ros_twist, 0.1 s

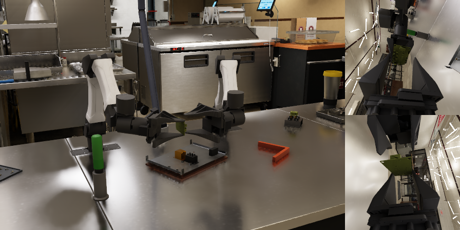R 492 -108 949, 61 79 -7, 3 7 100, 44. L 448 -65 946, 15 -99 -1, -3 0 -100, 59. Camera 1538 -589 1307, -89 38 -26, 40 92 -2

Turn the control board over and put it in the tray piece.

right_twist: {linear: {x: 0.000, y: 0.000, z: 0.000}, angular: {x: 0.00, y: 0.00, z: 0.00}}
right_gripper: {position: 0.034}
left_twist: {linear: {x: 0.004, y: -0.067, z: 0.012}, angular: {x: -0.03, y: -0.07, z: -0.04}}
left_gripper: {position: 0.059}
